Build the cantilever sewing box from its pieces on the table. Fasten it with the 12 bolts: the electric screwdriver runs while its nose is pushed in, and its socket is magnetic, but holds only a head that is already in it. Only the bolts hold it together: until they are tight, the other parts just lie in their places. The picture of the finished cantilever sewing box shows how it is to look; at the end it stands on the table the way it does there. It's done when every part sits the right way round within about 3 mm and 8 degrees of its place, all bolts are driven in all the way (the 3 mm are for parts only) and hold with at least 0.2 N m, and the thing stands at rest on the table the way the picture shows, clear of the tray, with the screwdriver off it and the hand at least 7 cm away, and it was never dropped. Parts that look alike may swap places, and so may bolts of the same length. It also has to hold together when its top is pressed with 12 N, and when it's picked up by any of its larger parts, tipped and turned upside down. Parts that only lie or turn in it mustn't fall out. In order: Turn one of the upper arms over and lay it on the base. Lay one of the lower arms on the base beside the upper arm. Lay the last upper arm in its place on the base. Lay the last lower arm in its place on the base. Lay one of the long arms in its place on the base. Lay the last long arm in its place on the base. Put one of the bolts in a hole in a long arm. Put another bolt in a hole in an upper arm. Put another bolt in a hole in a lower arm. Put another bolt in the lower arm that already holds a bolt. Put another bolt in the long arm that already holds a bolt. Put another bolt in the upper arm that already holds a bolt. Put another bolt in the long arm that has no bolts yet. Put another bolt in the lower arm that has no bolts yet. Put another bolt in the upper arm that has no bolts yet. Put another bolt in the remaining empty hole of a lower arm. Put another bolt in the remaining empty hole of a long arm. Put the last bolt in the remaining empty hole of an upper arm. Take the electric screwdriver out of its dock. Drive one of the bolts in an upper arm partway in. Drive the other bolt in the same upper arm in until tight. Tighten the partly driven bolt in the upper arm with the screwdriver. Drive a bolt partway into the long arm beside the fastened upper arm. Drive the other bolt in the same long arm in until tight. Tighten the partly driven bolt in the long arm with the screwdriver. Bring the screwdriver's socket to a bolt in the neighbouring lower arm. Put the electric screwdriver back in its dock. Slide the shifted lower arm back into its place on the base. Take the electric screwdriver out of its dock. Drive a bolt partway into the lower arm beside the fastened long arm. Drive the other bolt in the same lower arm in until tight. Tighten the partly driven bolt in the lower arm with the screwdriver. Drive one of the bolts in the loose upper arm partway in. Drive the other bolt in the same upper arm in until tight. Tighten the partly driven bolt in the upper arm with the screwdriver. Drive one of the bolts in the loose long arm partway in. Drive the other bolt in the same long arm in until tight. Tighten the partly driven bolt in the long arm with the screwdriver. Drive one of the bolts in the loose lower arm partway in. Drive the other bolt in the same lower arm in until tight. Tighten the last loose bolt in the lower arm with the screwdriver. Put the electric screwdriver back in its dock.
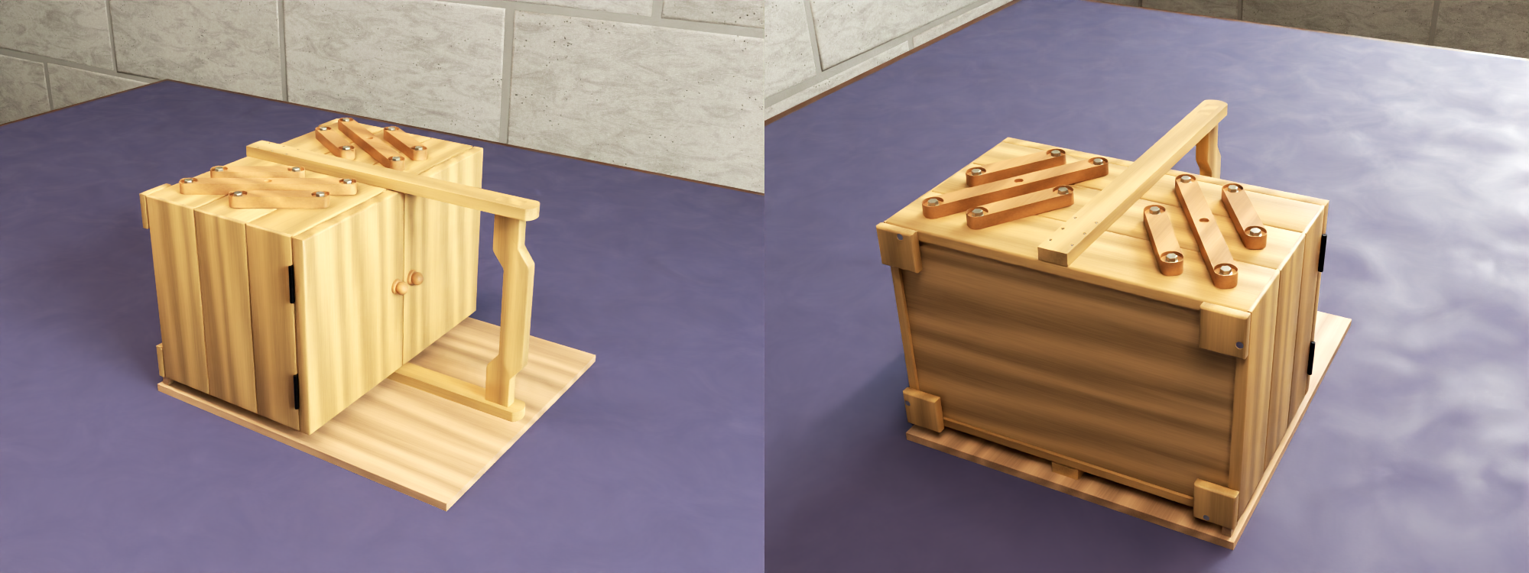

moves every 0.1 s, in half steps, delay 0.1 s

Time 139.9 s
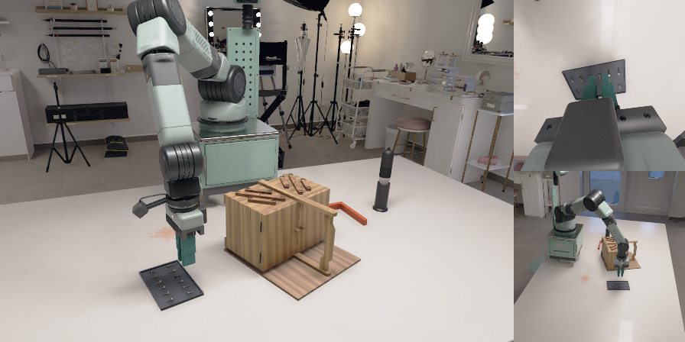C520 R459622428500600500552500415013e441497473

R479534462501514496500
R488538476500508498500
R495532489
R498516498
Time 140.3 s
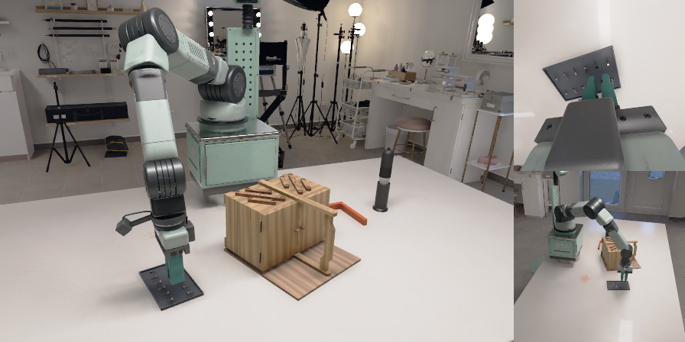C520 R454628420504600502544500410013e437507469

R500506500
hold
hold
hold
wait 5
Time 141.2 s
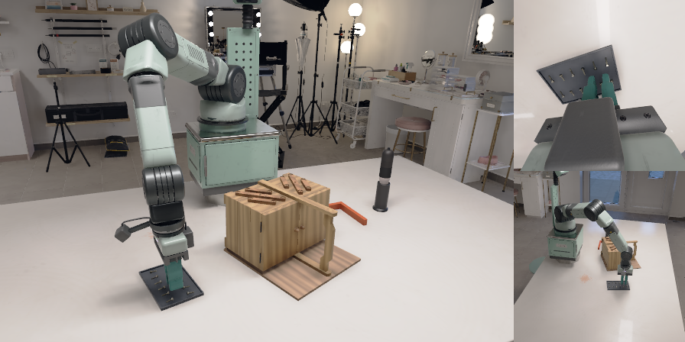C520 R454630420504600501544499410013e437509469

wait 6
R500502500
R497508497500502500500
R493514495
R493514497500502500500
R496514499
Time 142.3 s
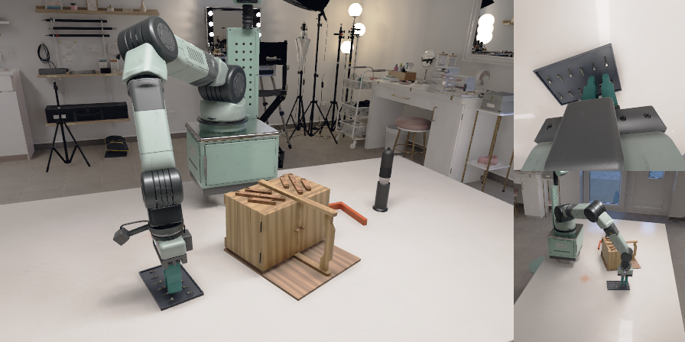C520 R453632419504600501543500410013e437510468

R498512500
R500508500
R500506500
hold
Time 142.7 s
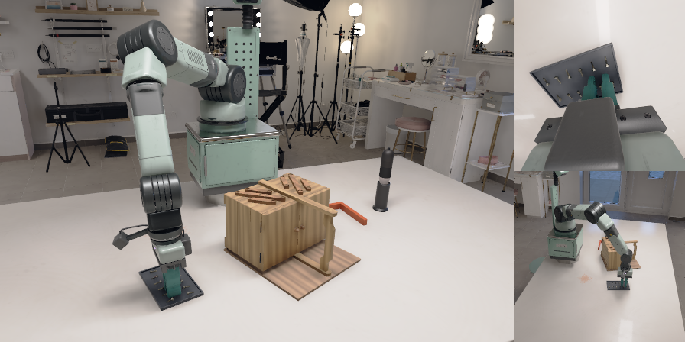C520 R453634419504600501543499410013e437512468

R500504500
R500502500500500500487
hold
hold
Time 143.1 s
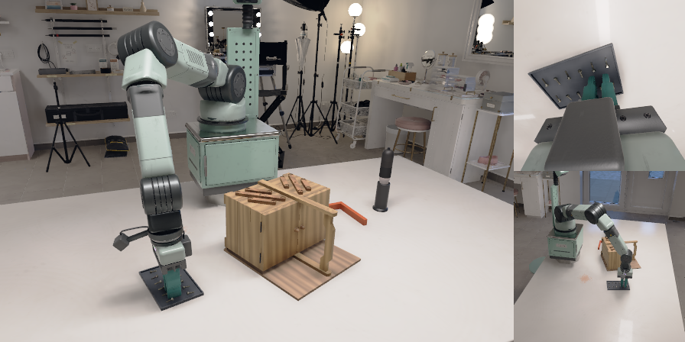C520 R453635419504600501543499410007e437513467

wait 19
R500498500
R500494500
R500484500
R502462502
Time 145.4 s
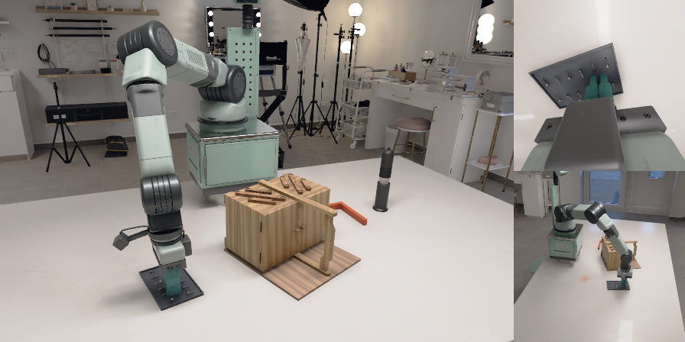C520 R453635419504600501543499410006e437512467

R511440502502500498500
R534426507503498495500
R560422513506496490500
R585416524507496486500
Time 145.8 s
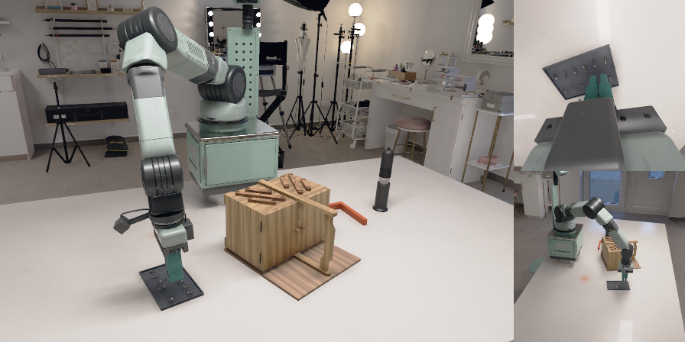C520 R456623420505600502543499410006e437504471

R600416533509494484500
R605416538509494484500
R606418542511494483500
R606416550511494483500
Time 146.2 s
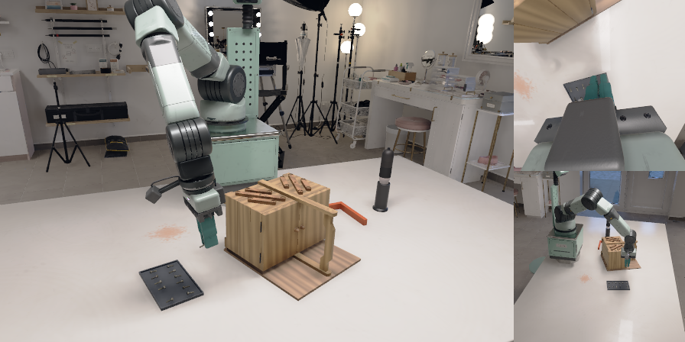C520 R476606426515599507546499411006e440493476

R601416555511494483500
R597420558511494483500
R587432558511494483500
R586452563511494483500
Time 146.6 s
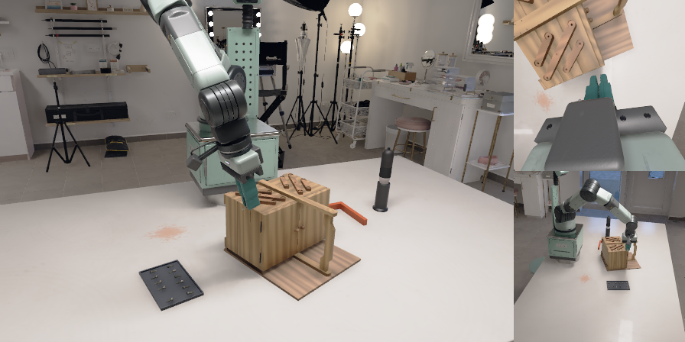C520 R497588437526595515550500414006e444483482

R580474564511496483500e499496504
R576488567511496483500
R571498568511494483500
R562506566509494486500
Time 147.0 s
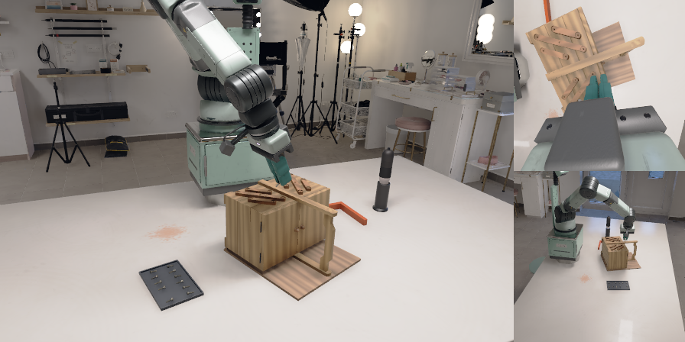C520 R515581451536590523553500415006e445481483

R550512557508496488500
R531516536506498490500
R517516521
hold
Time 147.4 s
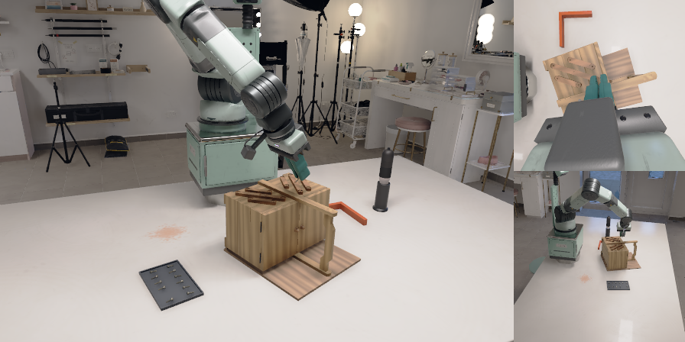C520 R525583463543585529556500417006e446484481

R500502502
hold
hold
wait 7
R498500498503500495500
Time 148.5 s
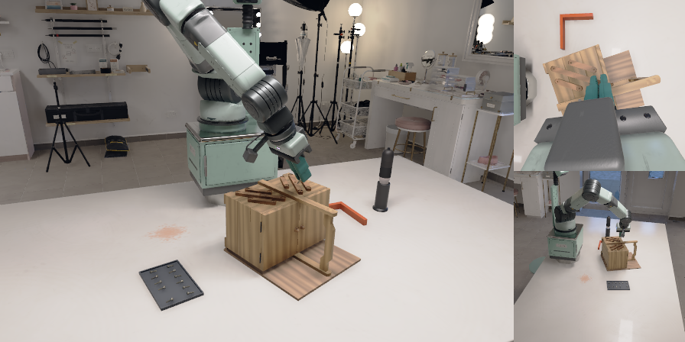C520 R526584464544585530556500417006e446484480

R493498495506500490500
R483498487517500474500
R473500479529500457500
R463504473539500444500
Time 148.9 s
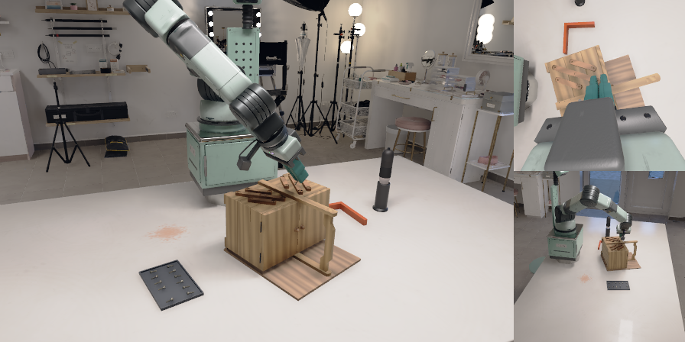C520 R524584462554576537556500417006e438490478

R459506470543500437500
R461510474543500437500
R469512478540500442500
R483510487528500459500
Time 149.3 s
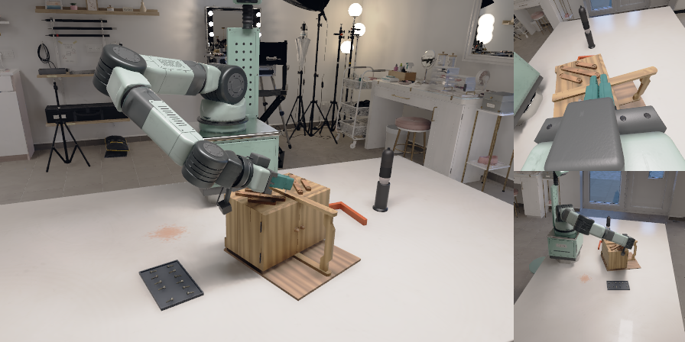C520 R516586456578531554556500417006e417526474

R491506496518500478500
R498504498508500490500
R500504500
hold
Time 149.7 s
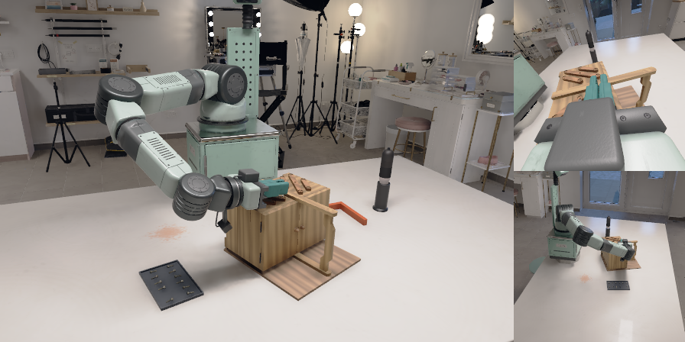C520 R514587455582513556556501417006e415542475

hold
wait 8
R500504500
R500506500
R500508500
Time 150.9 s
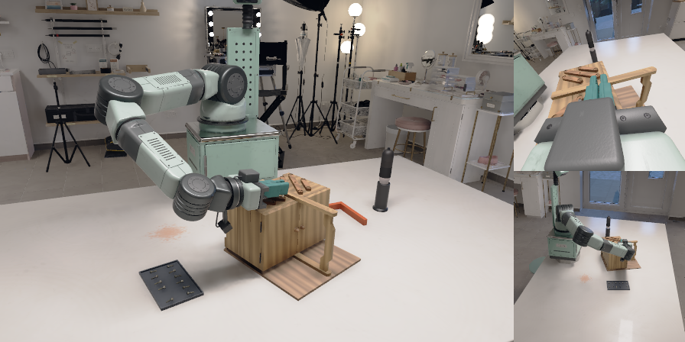C520 R514587455582513556556501417006e415543475

R500506500
R500504500
R500504500
R500504500
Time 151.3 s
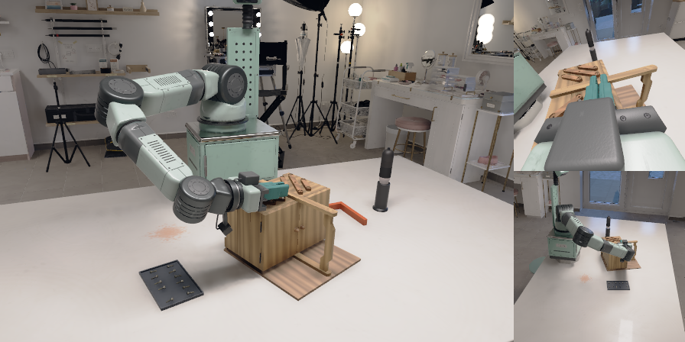C520 R514589455582513556556501417006e415544474

R500504502
R500504502
hold
R500502500
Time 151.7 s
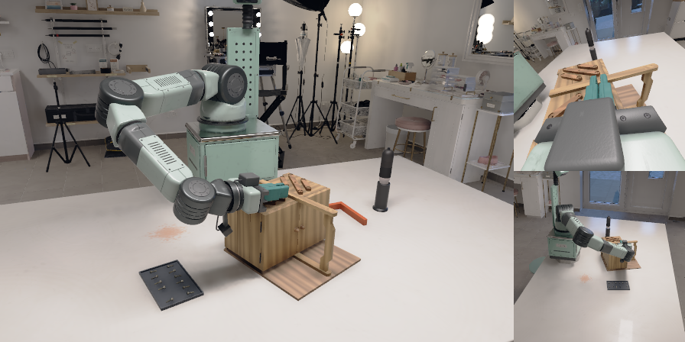C520 R514589456582513556556501417006e415544474

R500502500
hold
hold
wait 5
R500500500500500500515
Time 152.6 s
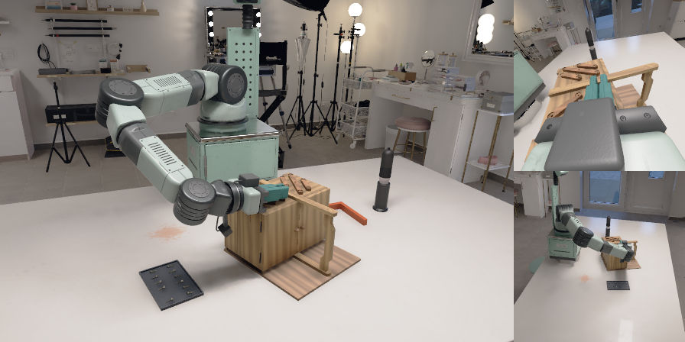C520 R514590456582513556556501417006e415544474

R500500500500500500508
hold
hold
hold
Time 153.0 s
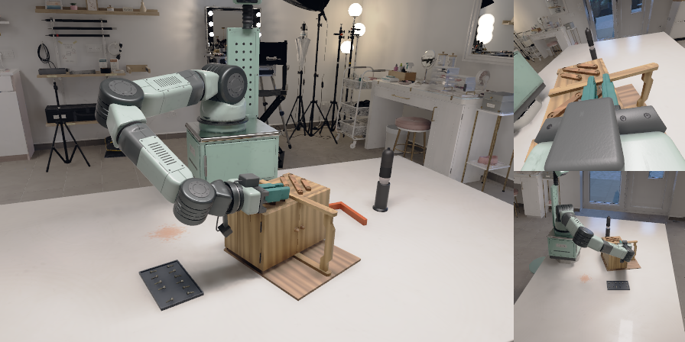C520 R514590456582513556556501417014e415544474

R500492500
R500482500
R500468500
R498462498500500502500
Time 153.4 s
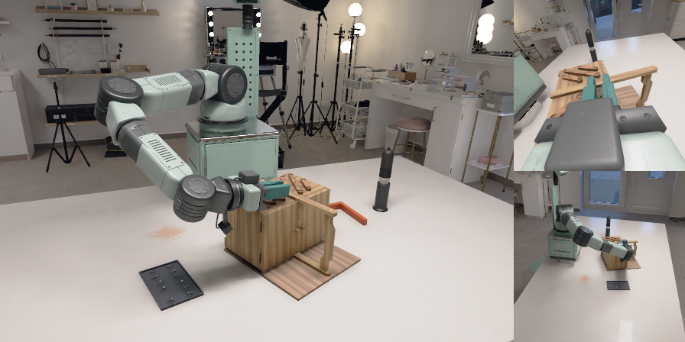C520 R514587456582513556556501417014e415543475

R488472490495500507500
R475490481489502515500
R454504467480502529500
R433518458472504541503
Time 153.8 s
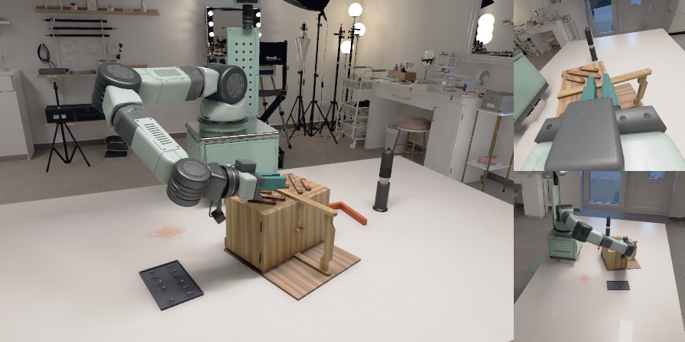C520 R510583453581523554556501417014e414536475

R421534450468504548500
R415550449466504551500
R407566451467504553495
R398578455467506555500
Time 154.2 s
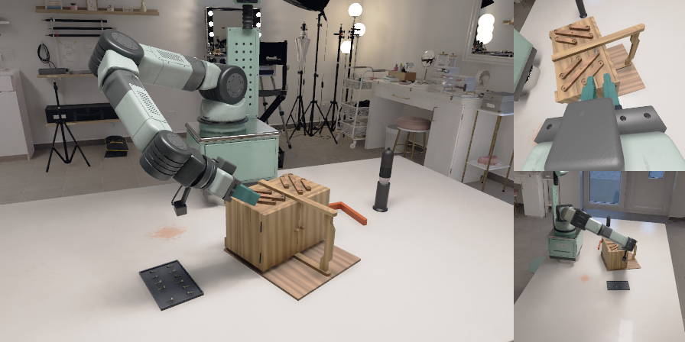C520 R493591442567561542553500415017e415518478

R395582460467506555500
R394580464467506555506
R389580470468506556500
R392578475471506554500
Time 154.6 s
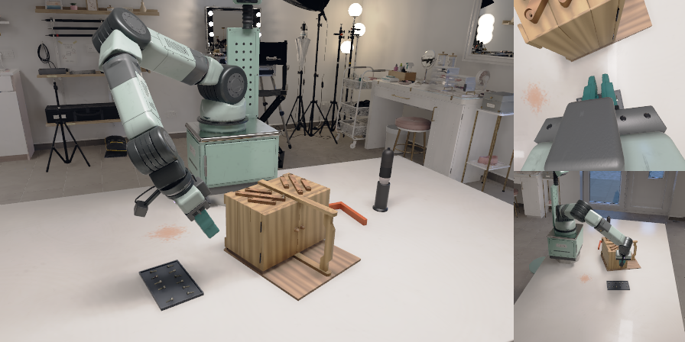C520 R470608434538590521549500413012e419507480

R399576480474504549500
R413574485477504542500
R442566490484502528500
R473556498493502514500
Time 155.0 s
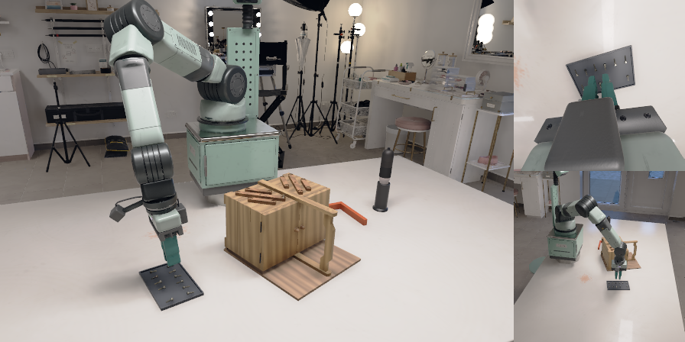C520 R450624430508600503546500411012e427502477

R492538500
R498520500
hold
hold
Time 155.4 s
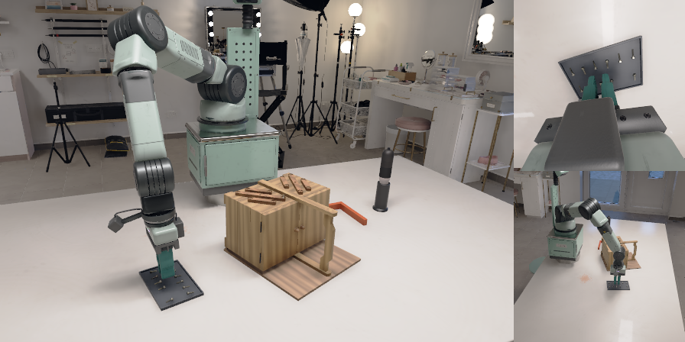C520 R448630429504600502546500411012e430505473

hold
hold
R500502500
hold
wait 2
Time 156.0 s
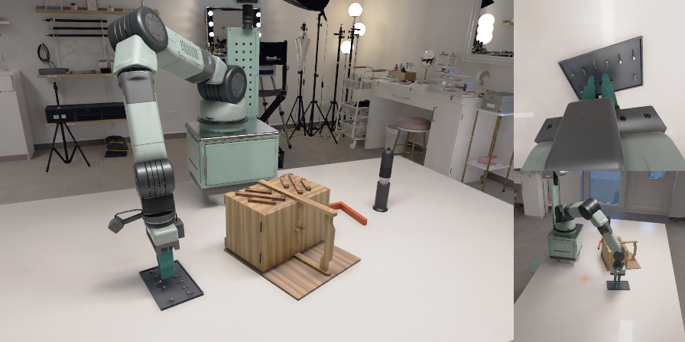C520 R448631429504600502546500411012e430506473

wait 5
R498506498500502502500
R495512497
R495514497
R495512497
R497512497
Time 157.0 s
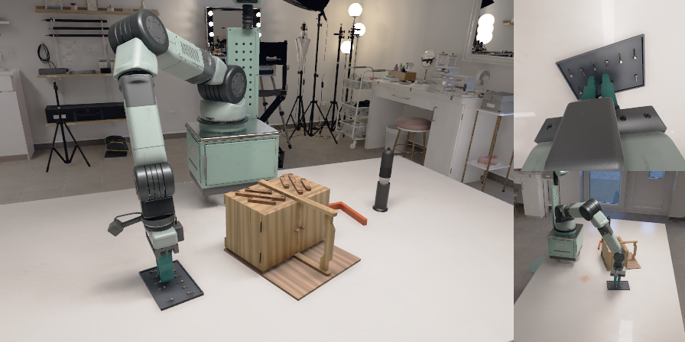C520 R447633429503600502545500411012e431507472

R498510498
R498508500
hold
R500502500
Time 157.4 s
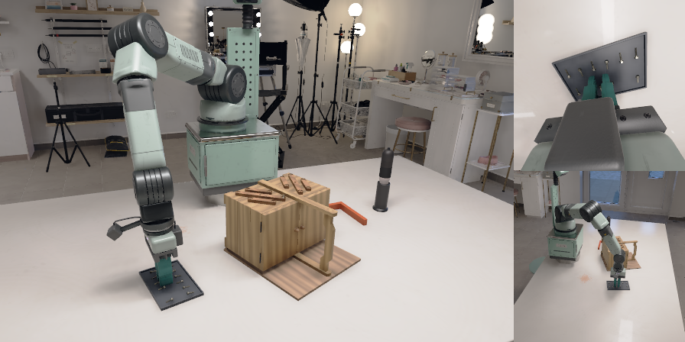C520 R447635428503600502545500411012e431509472

R500502500500500500487
hold
hold
hold
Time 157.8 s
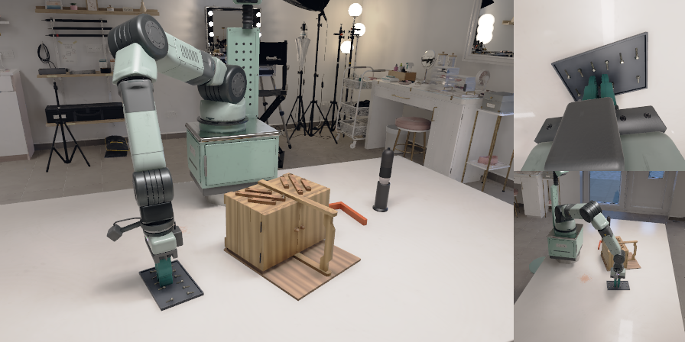C520 R447635428504600502545500411006e431509471

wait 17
R500498500
R500494500
R502480500
R502460502
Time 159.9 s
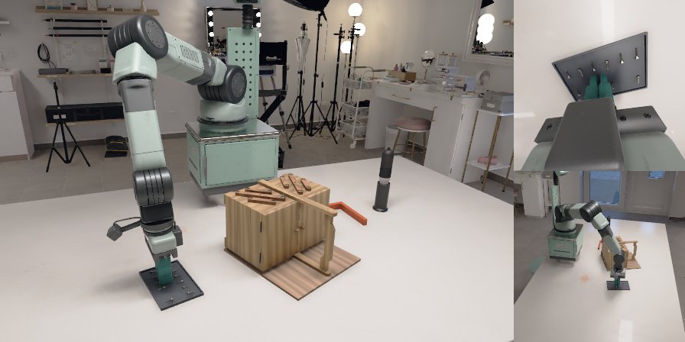C520 R447635428503600502545500411006e431509472

R513440503502502498500
R536426504503502493500
R562418511504502491500
R586420520507502486500
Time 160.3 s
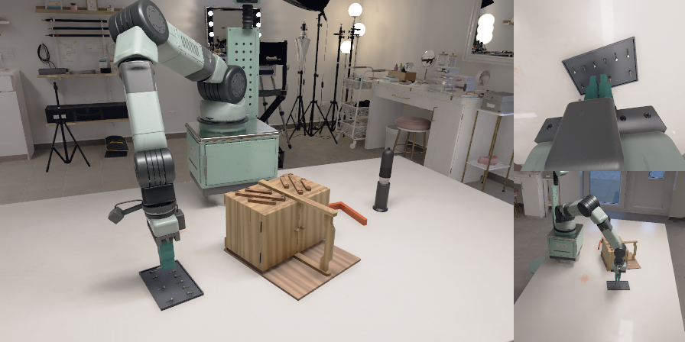C520 R450623429506600502544500410006e431500476

R607418527509504484500
R610418535509504484500
R607418540509504484500
R606416544508504482500e509458531
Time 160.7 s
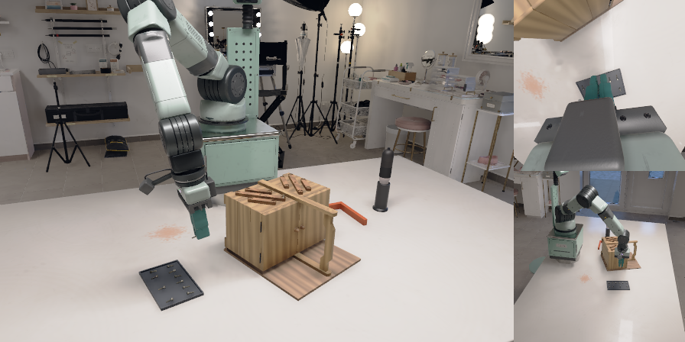C520 R470606435515599507542500409006e435489481

R599422548508504482500
R596432552508504482500
R592448555508504482500
R589468558508506480500
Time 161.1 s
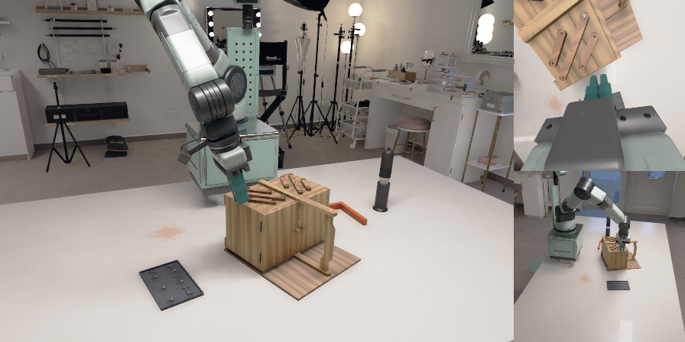C520 R492589445527595512539500408006e438480487

R581486560508506482500
R575496561508504482500
R570498564508504482500
R561498560506504482500
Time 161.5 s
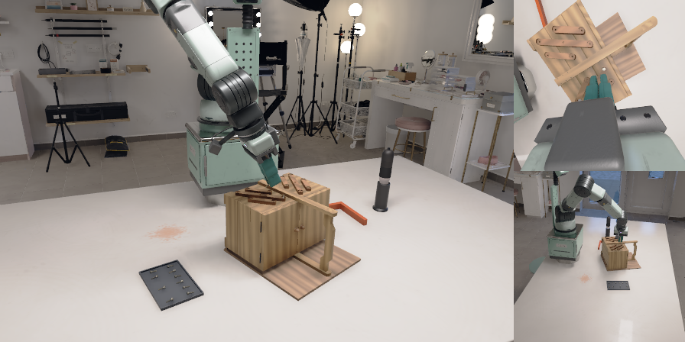C520 R510585457540590516536500407006e440478488

R548498549505504487500
R529500530
R514500517501500496500
R503500505
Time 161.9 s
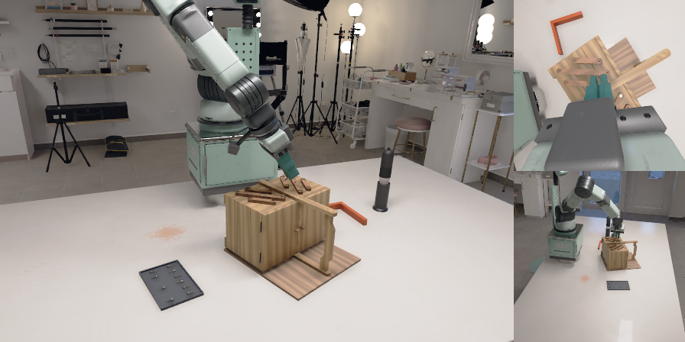C520 R520585468549586518533500406006e439479488

hold
hold
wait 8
R498500498501500496500
R493498497504500491500
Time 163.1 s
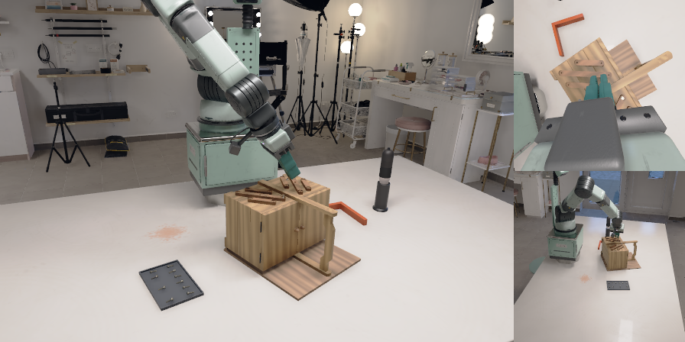C520 R520585469549585518534500406006e439479488

R482500494508500474500
R469500489514500454500
R460502484519500440500e348658505
R453506484522500432500e361684519
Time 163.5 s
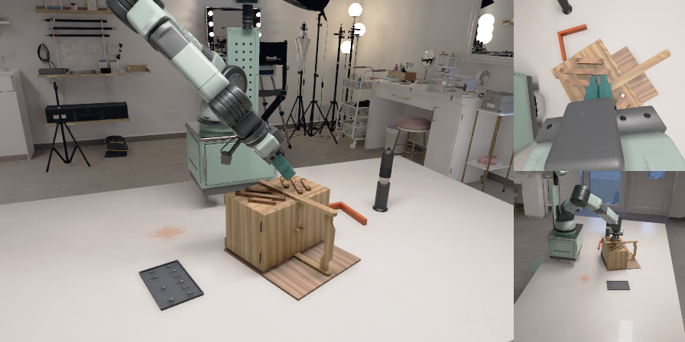C520 R517585467564573523534500406006e422493486

R458510487522500432500
R467512489521498436500
R478510493516498451500
R489506496510500471500
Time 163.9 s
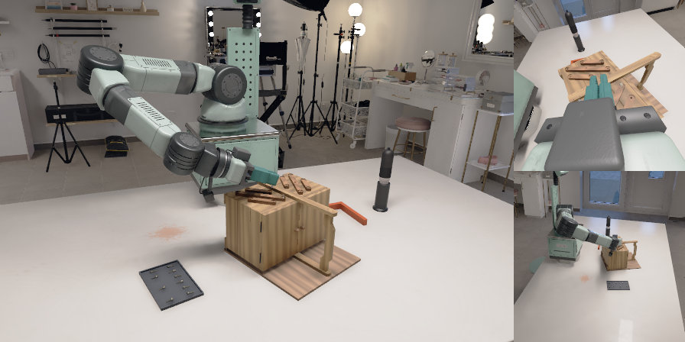C520 R508587464590530532534498406006e398532491

R496504499503500487500
R500504500501500496500
R500504500
hold
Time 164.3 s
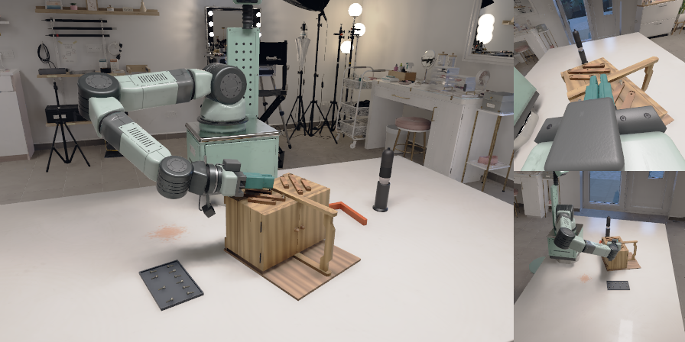C520 R507588464593516533534497406006e396544494

hold
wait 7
R500502500
R500504500
R500506500
